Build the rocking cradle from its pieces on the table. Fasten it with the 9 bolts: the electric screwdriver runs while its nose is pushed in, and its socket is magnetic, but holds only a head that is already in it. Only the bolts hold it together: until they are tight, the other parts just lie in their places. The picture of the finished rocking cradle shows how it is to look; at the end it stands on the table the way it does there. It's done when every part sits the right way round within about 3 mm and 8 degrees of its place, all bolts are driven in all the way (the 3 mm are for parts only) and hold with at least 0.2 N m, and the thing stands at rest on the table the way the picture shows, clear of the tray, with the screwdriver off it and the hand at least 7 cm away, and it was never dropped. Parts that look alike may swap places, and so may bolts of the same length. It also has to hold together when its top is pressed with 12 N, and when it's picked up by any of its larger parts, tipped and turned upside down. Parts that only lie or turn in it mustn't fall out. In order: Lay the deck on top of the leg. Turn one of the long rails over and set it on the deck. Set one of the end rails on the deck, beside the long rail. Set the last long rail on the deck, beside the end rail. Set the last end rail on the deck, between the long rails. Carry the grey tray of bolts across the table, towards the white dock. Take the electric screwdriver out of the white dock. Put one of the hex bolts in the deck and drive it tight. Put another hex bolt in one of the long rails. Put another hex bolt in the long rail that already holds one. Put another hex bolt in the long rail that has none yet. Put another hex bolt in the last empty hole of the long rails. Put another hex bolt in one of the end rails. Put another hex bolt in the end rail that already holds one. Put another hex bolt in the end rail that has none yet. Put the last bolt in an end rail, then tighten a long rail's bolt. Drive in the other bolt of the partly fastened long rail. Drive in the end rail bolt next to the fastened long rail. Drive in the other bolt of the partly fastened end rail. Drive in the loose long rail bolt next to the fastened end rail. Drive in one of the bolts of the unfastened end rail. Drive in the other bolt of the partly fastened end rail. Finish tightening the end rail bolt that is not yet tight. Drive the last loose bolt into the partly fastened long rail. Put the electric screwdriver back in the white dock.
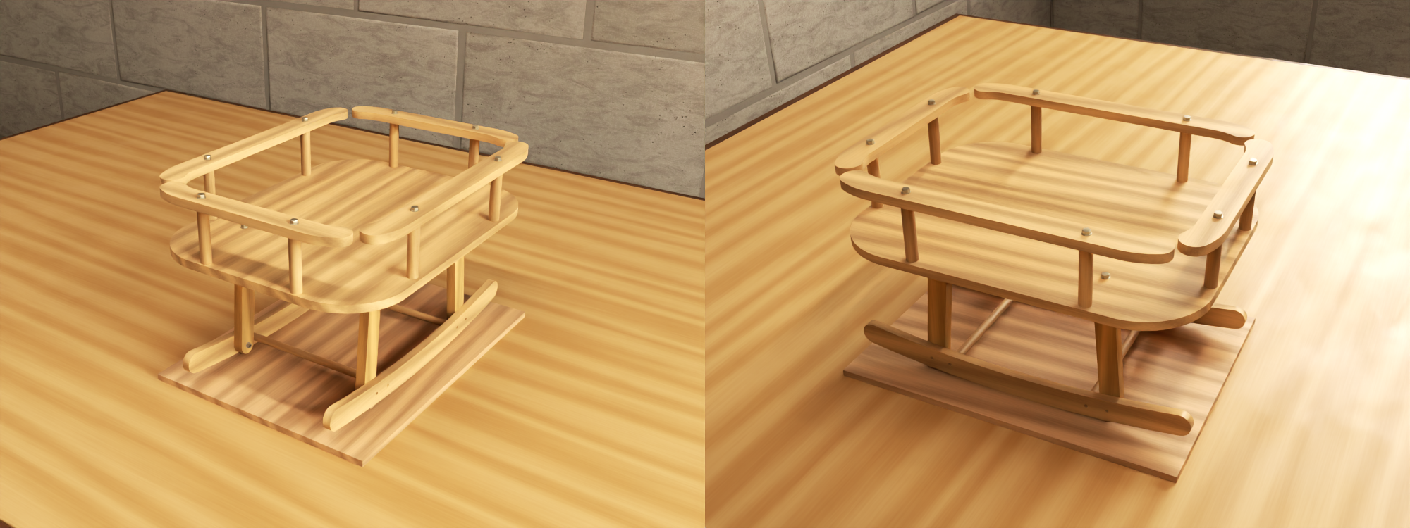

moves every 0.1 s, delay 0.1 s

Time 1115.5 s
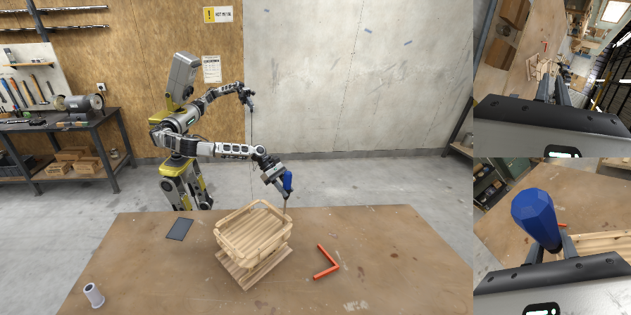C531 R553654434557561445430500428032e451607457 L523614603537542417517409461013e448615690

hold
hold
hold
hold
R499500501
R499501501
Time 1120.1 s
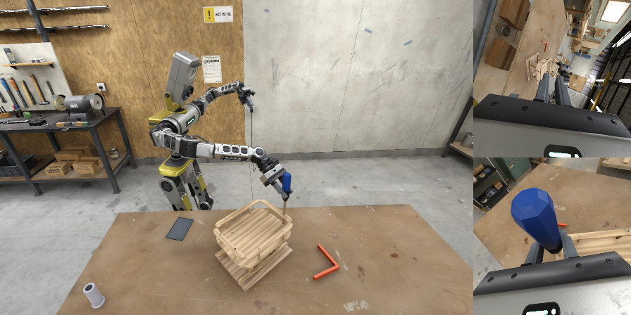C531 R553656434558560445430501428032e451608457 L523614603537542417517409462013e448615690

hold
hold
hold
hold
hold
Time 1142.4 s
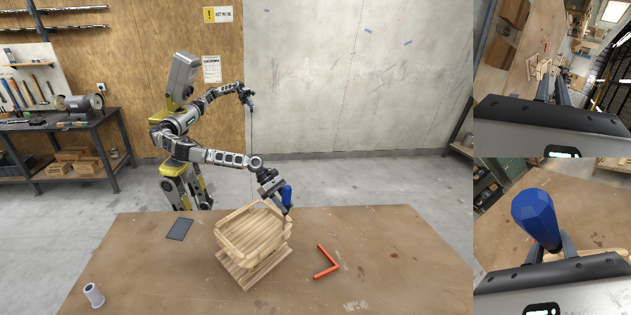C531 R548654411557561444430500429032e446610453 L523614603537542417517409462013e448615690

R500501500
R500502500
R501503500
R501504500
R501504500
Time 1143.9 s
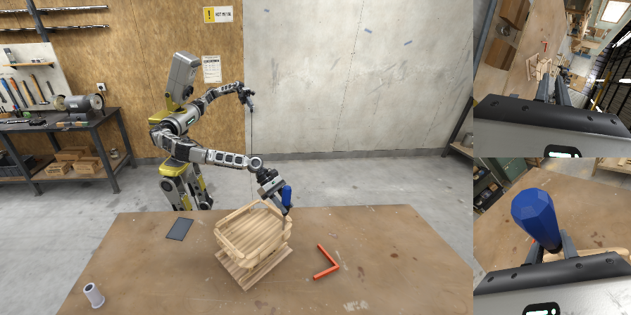C531 R548655411557561444430500429032e447610453 L523614603537542417517409462013e448615690

hold
hold
hold
hold
hold
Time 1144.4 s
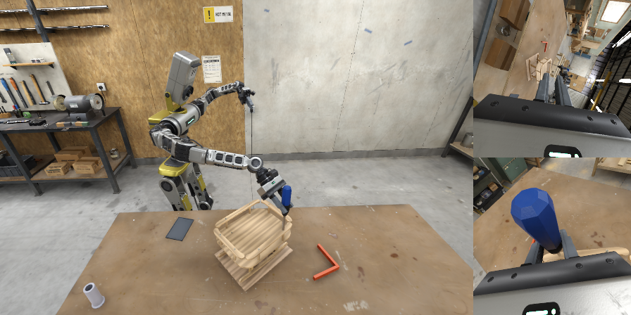C531 R548655411557561444430500429032e447610453 L523614603537542417517409462013e448615690

hold
R501504500
R501502499
R501501499
R500500499
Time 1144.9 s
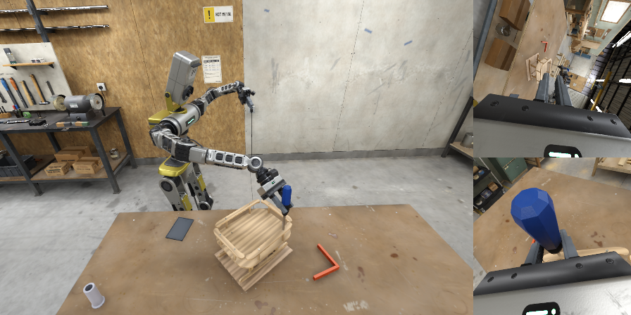C531 R548655411557561444430500429032e447610453 L523614603537542417517409462013e448615690

R500499499
R500498500
R500497500
R500494500
R499491500
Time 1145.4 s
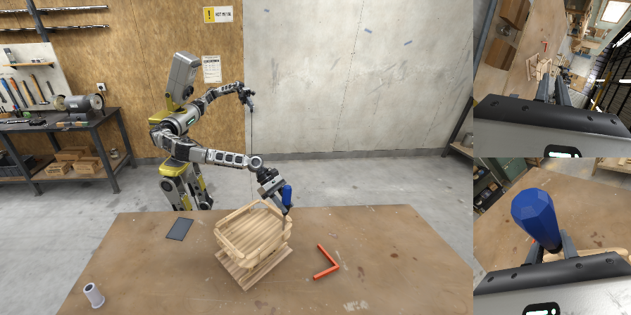C531 R548654411556561444430500429032e447610453 L523614603537542417517409461013e448615690

R499490500
R500490500
R500492500
R500494501
hold
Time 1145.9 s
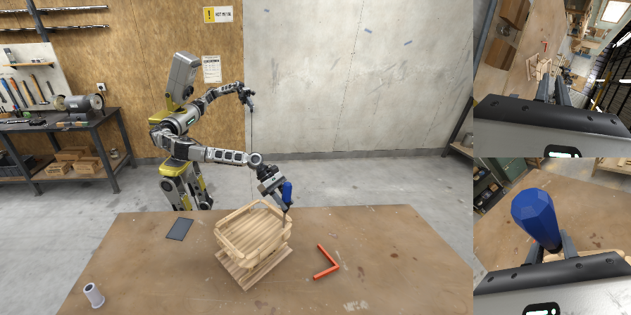C531 R548650411556561444430500429032e446608453 L523614603537542417517409461013e448615690

R500498500
hold
hold
hold
hold
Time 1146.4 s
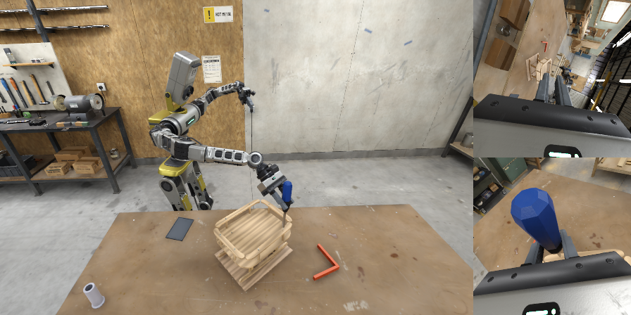C531 R548650411556561444430500429032e446608453 L523614603537542417517409461013e448615690

hold
hold
hold
hold
hold
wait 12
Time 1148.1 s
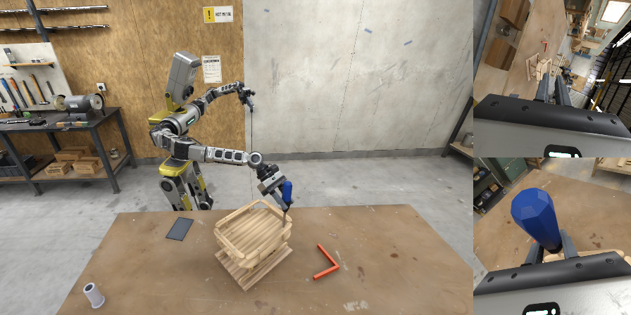C531 R548650411556561444430500429032e446608453 L523614603537542417517409461013e448615690

hold
hold
hold
hold
hold
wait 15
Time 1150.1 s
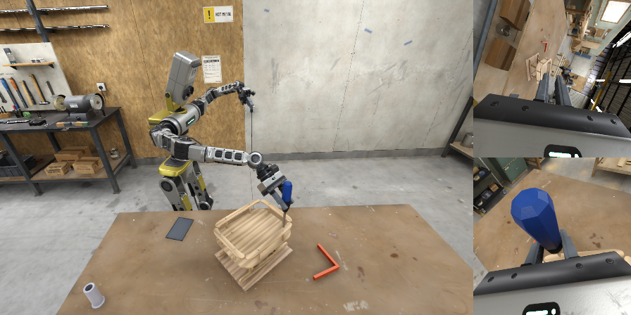C531 R548650411556561444430500429032e446608453 L523614603537542417517409461013e448615690

hold
hold
hold
hold
hold
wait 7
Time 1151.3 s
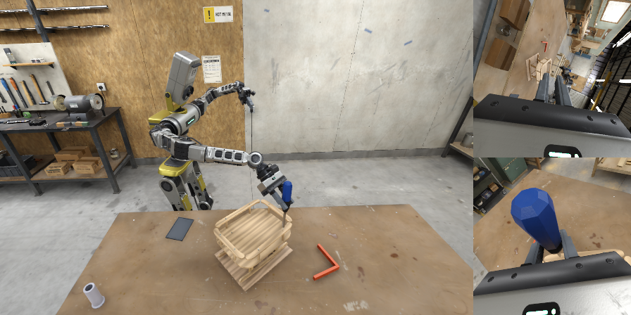C531 R548650411556561444430500429032e446608453 L523614603537542417517409461013e448615690

hold
hold
hold
hold
hold
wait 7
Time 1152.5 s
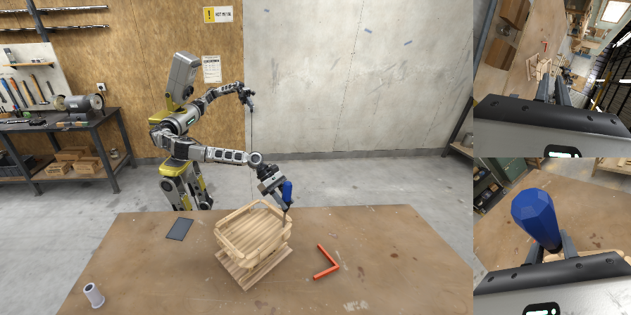C531 R548650411556561444430500429032e446608453 L523614603537542417517409461013e448615690

hold
hold
hold
hold
hold
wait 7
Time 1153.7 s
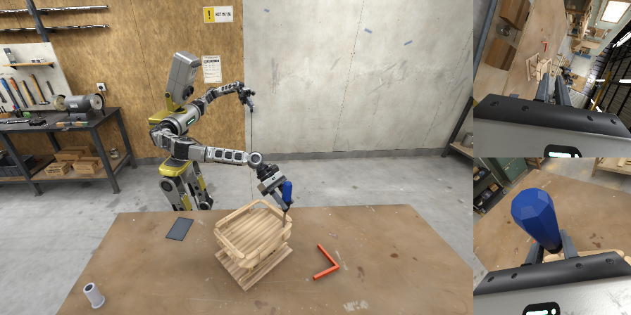C531 R548650411556561444430500429032e446608453 L523614603537542417517409461013e448615690

hold
hold
hold
hold
hold
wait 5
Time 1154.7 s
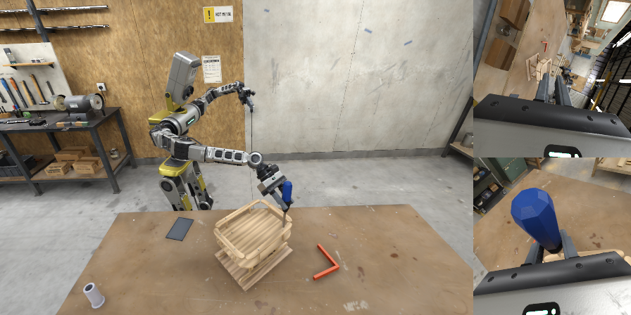C531 R548650411556561444430500429032e446608453 L523614603537542417517409461013e448615690

R500501501
R500502501
R499503501
R499502501
R499502500
R499501500
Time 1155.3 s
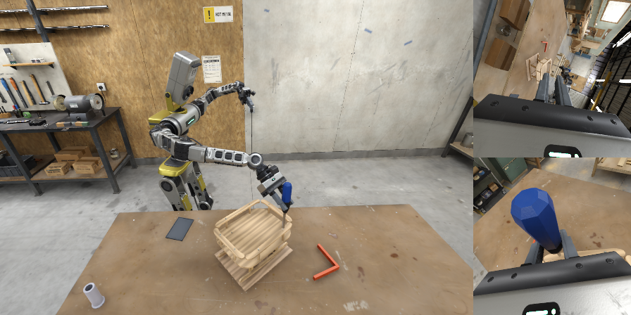C531 R548651411556561444430500429032e446608453 L523614603537542417517409461013e448615690

R499501500
R499501501
hold
R500500501
R500501501
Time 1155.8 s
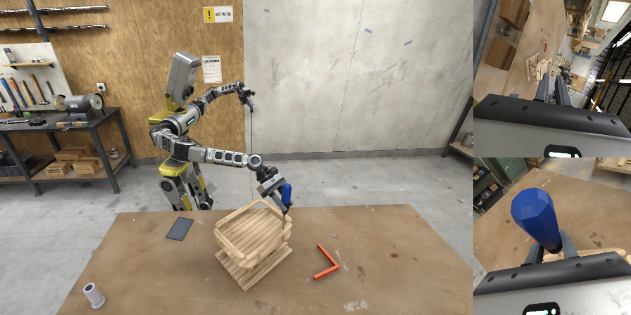C531 R548652411556561444430500429032e446609452 L523614603537542417517409461013e448615690

hold
R500502501
hold
hold
hold
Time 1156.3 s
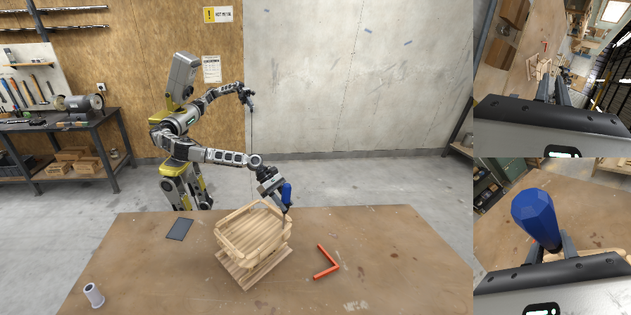C531 R548652411557560444430500429032e446609452 L523614603537542417517409462013e448615690

hold
hold
hold
hold
hold
